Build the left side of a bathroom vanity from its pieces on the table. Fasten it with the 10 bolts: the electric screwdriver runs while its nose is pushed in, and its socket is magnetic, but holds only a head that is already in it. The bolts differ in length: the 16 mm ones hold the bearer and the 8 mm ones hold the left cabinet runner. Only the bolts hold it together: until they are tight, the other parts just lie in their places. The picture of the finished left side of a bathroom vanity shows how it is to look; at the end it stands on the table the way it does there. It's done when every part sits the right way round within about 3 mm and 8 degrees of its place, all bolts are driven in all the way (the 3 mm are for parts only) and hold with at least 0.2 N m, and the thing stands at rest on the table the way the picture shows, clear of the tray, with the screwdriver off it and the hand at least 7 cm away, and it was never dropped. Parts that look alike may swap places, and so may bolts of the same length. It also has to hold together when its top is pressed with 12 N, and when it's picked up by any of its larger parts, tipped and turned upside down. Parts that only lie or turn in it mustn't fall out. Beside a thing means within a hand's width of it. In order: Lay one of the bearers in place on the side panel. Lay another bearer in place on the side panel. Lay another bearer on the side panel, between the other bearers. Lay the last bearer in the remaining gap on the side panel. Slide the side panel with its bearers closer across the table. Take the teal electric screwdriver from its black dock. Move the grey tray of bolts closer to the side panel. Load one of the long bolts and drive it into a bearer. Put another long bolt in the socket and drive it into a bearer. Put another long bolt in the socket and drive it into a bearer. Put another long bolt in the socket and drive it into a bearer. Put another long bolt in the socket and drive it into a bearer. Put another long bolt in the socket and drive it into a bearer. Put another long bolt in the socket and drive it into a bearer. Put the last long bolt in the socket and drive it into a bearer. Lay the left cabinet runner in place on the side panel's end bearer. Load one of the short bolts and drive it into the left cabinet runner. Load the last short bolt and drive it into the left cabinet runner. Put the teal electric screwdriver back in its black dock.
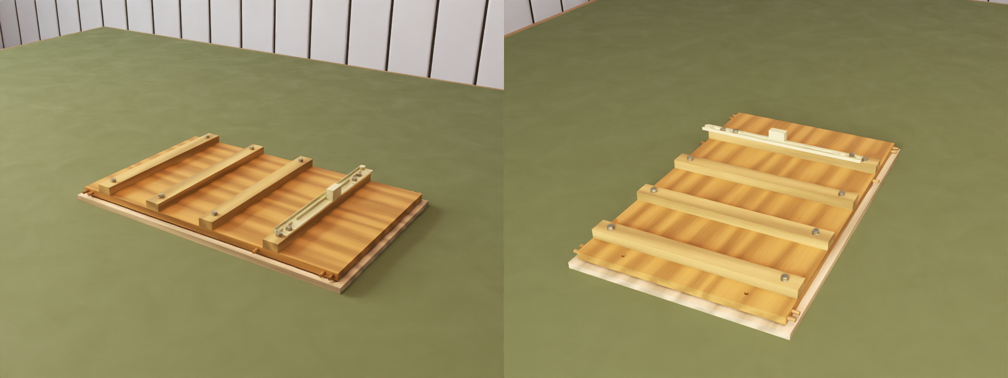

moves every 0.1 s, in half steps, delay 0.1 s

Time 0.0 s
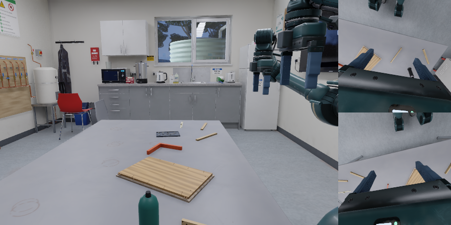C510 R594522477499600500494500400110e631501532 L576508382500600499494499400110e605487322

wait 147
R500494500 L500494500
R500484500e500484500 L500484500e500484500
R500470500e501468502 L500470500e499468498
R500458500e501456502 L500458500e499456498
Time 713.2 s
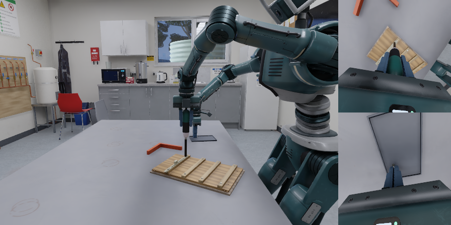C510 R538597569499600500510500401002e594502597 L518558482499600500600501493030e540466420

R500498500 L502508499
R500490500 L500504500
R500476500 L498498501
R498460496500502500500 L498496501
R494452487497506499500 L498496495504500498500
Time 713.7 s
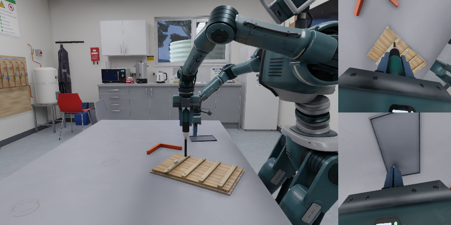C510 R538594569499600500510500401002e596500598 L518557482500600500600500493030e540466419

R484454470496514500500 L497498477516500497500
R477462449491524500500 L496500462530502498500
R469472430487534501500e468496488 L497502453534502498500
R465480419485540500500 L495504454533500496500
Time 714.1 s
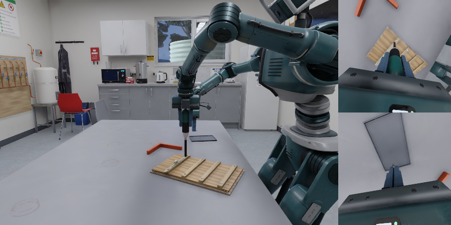C510 R534584560498600495496495400002e593498597 L517557477502599516600500492030e540468402

R465482415484544498500 L498508455533500496500
R463482411484544498500 L499508459533500496500
R462484409482542499500 L500506465527500497500
R461486412481542497500 L499506472523500497500
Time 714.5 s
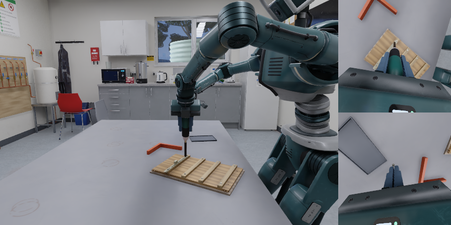C510 R526580541496599485465484408002e584500591 L517559468504591541600499493030e543476382

R458486416482544495500 L499504478523500498500
R458484414482542493500e452508464 L497500479522500499500
R461484410482542493500 L492488482513500499500
R465482411483542492500 L483474481508500499500
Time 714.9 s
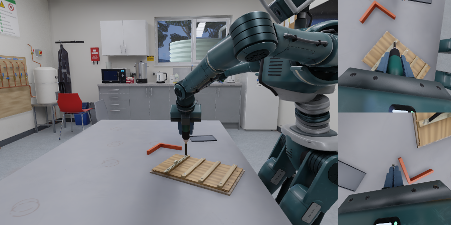C510 R517577522494596473437475427002e573503584 L516559463505584554600499492030e547482372

R463480411483542490500 L470458476511500500500
R461480412480540489500 L461448465513500499500
R463486411480540489500 L455440458514500498500
R464488413481540487500 L455438458517500499500e519500474
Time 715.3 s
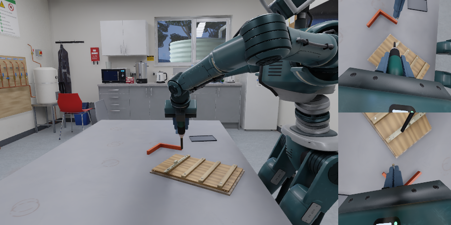C510 R509573503491592462416473454002e565506574 L509550457506579561600499492030e552484365

R466484417481538487500 L456442460515500500500
R468482427484532488500 L460450468513500501500
R477488447487524490500 L473470483511500500500
R486494469491514495500 L486490498506498499500
